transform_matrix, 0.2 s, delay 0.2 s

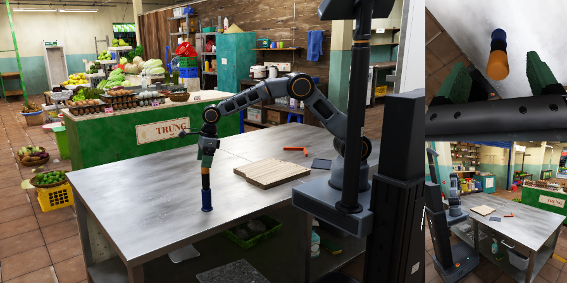R 382 473 973, 8 19 -98, 94 -35 1, 79. Base. Camera -700 1111 1415, 81 -51 -28, -54 -84 -4
matrix: 0.345 0.935 0.080 0.382 0.917 -0.354 0.186 0.473 0.203 0.009 -0.979 0.973; gripper: 0.079
base: 0.000 0.000 0.000

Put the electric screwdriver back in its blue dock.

matrix: 0.344 0.936 0.077 0.382 0.918 -0.353 0.183 0.473 0.198 0.007 -0.980 0.987; gripper: 0.080
